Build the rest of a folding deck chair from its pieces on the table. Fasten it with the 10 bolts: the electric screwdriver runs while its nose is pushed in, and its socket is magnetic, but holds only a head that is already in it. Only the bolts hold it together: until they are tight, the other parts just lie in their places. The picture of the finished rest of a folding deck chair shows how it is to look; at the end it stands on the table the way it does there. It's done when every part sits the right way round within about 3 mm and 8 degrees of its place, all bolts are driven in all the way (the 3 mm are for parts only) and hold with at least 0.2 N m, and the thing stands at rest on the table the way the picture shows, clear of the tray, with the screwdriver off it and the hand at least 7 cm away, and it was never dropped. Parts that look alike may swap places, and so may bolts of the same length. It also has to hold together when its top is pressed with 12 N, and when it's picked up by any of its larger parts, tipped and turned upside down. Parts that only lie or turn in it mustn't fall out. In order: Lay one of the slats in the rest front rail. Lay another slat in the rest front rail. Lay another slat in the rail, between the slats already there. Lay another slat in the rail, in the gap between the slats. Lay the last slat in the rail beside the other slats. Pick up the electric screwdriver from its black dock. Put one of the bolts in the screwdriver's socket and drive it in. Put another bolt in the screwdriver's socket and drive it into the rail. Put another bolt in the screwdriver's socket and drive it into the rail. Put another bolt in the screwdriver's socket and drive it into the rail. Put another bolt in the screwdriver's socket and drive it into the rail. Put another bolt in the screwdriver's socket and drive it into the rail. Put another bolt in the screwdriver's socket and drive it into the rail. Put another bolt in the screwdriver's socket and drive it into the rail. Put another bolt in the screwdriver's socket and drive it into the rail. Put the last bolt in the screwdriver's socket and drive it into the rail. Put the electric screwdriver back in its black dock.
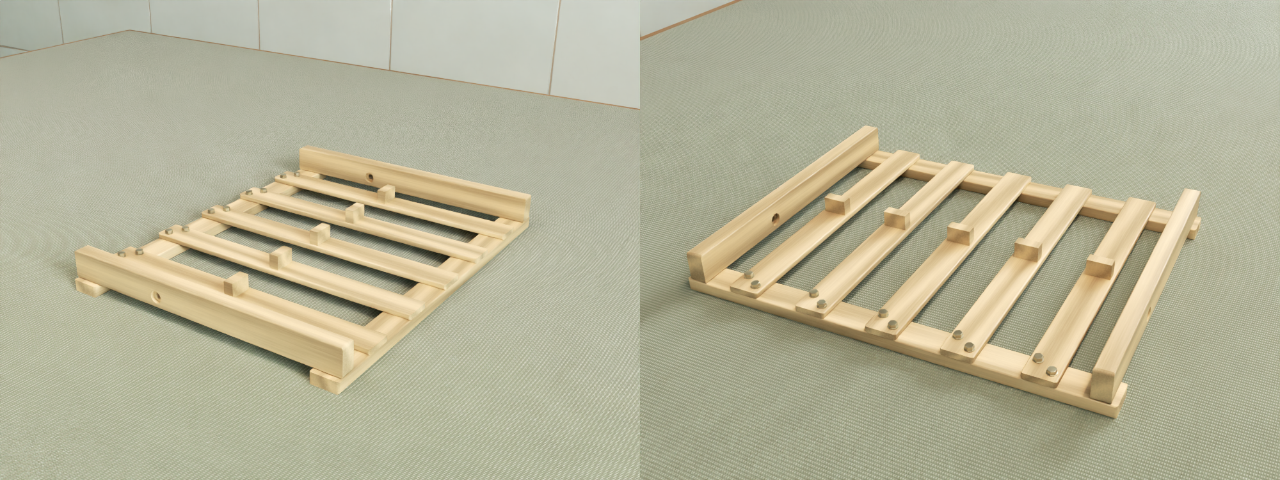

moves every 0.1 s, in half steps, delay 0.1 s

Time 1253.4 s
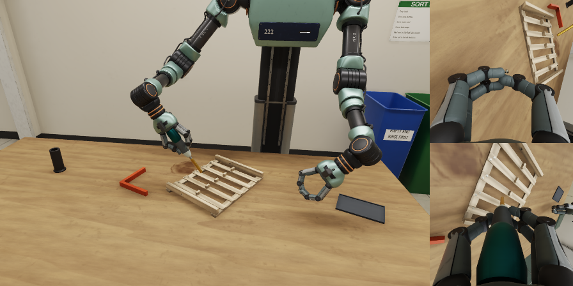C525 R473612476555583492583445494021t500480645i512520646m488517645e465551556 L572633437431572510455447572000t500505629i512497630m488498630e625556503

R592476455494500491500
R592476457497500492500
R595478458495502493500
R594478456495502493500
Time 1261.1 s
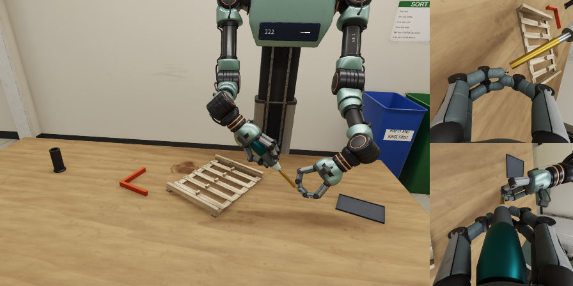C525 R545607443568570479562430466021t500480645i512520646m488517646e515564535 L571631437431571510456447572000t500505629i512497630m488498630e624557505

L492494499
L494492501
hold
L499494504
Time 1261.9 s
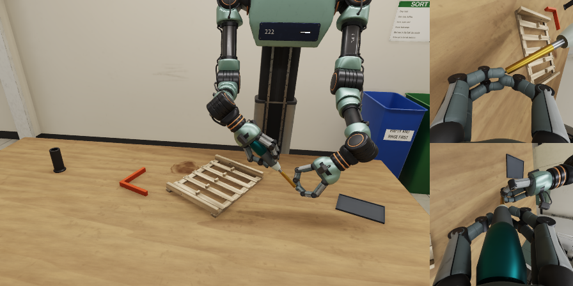C525 R545607443568570479562430466021t500480645i512520646m488517646e515564535 L569630437431571510456447572000t500505629i512497630m488498630e623557505

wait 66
L498498502t500495497m500503498
Lt500498498i500501498m500500499
Lt500504500i500495500m500494501
Ri500481493 Lt500509501i500491500m500491501
Lt500509502i500491501m500492501
Lt500508501
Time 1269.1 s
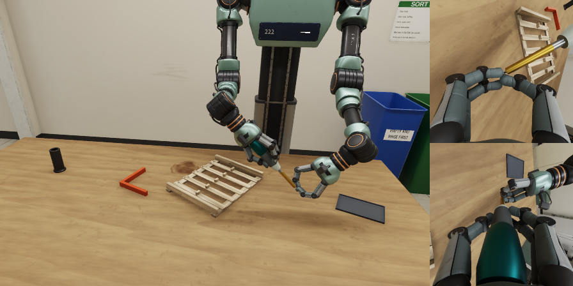C525 R545607443568571479563430466021t500480645i512520646m488517646e515564535 L568630437431571510456447572000t500506628i512494630m488495630e623557505

Li500498500
Lt500503500
hold
L503496504
hold
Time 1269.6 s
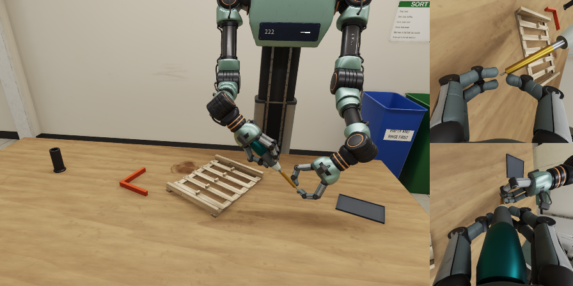C525 R545607443568570479562430466021t500480645i512520646m488517646e515564535 L568630437431571510456447572011t500516630i512488630m488488631e623557505

R498494502 L511490502t500499500
R493490505 L518484499500498500500t500498500
R481486509500500502500 L534476497501494496500
R468484513501498506500 L548472496501488492500t500503500i500495500m500495500
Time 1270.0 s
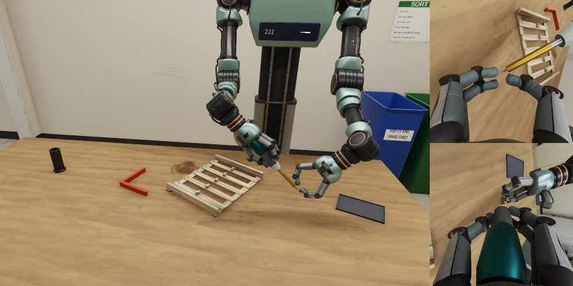C525 R545606443568570479562430466021t500480645i512520646m488517646e515564535 L570629437431572510455447572011t500516630i512488630m488488631e624558506

R448480519500498512500 L566472493502480486500t500512500i500487500m500486500
R429480526501498518500 L575474490501474482500t500519501i500481503m500481502
R412486531504496524500 L585476484501468480500t500519507i500475514m500474513
R404492532504494526500 L587480484500464478500t500518514i500483513m500483513
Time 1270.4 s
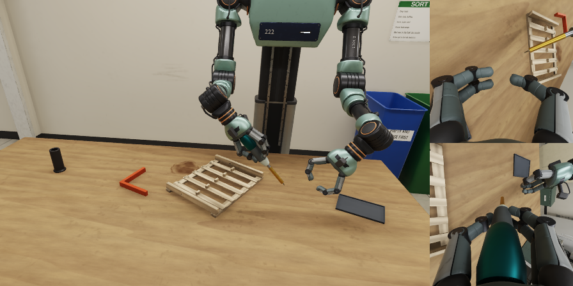C525 R534603447562576480568435466021t500480645i512520646m488517646e509565538 L583624434437578502441451564032t500525630i512477631m488477631e630561512

R400496532504494528500 L590480483500462478500t500511512
R398498533505494530500 L592480481499460480500i500496503m500496503
R400498534507494531500 L592480483497460480500
R402498534507494531500 L589482486497462482500t500502501m500498501
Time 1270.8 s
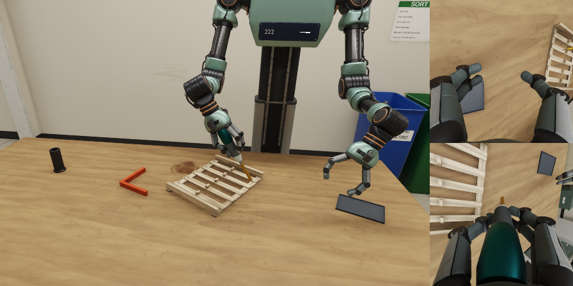C525 R513603453547587485581451467021t500480645i512520646m488517646e497564541 L602620430451586487420461545067t500543644i512459644m488459644e638564519

R398500535505494532500 L581482487495464485500t500500499
R398502535507494531500 L569484491496470487500t500501499
R398504535507492531500 L549486492496478490500
R400506534507492531500 L532492495497486492500
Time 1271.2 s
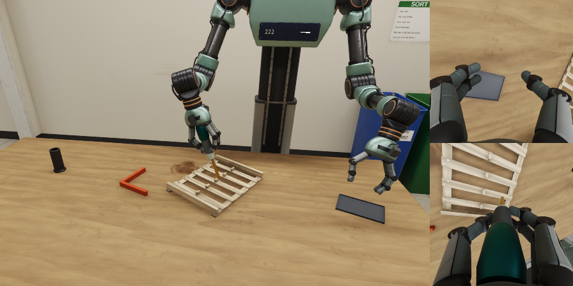C525 R492604460527596491591471469021t500480645i512520646m488517646e486561544 L619616427466590474407472524070t500544644i512457645m488457645e646564523

R404510534507494529500 L516496497497492496500
R408514533509494529500
R425518526508494523500
R444522519505496519500
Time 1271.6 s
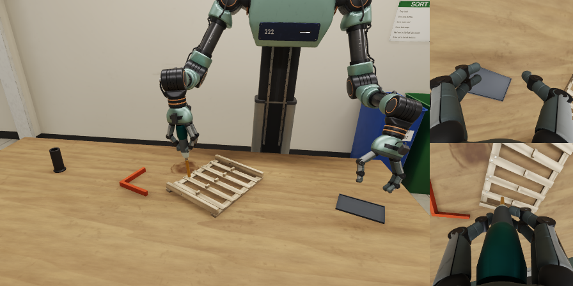C525 R471606467507600497596492473021t500480645i512520646m488517646e478558547 L623616426471591471405475518071t500544644i512457645m488457645e648564524

R468522513502498512500
R485520508501498506500
R497514505
R500506502500500502500
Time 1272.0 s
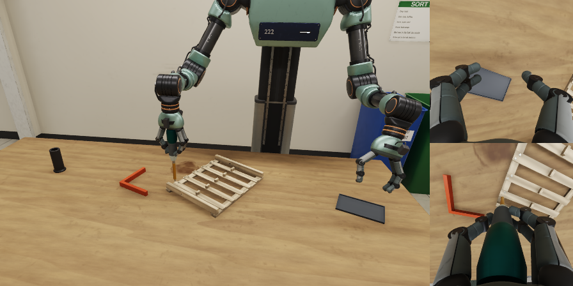C525 R463611469498600499597501475021t500480645i512520646m488517646e477558549 L623616426471591471405475518071t500544644i512457645m488457645e648564524

hold
R502496502
R502496502
hold
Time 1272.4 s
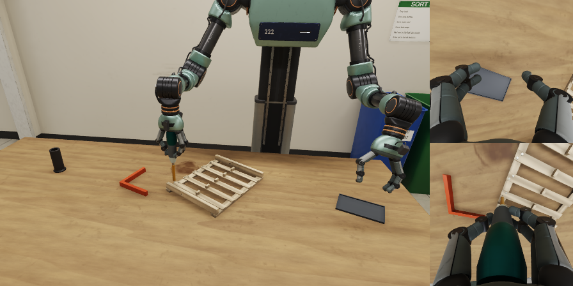C525 R462613469498600500597502475021t500480645i512520646m488517646e478558548 L623616426471591471405475518071t500544644i512457645m488457645e648564524

hold
hold
hold
hold
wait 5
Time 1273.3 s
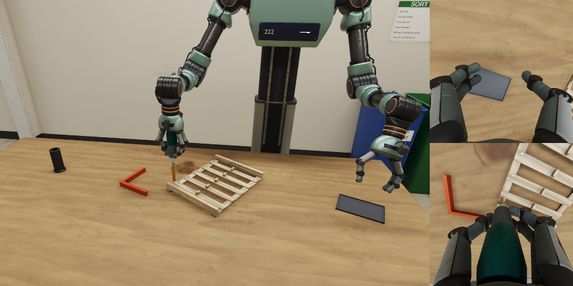C525 R462613469498600500597502475021t500480645i512520646m488517646e478558548 L623616426471591471405475518071t500544644i512457645m488457645e648564524

hold
hold
hold
hold
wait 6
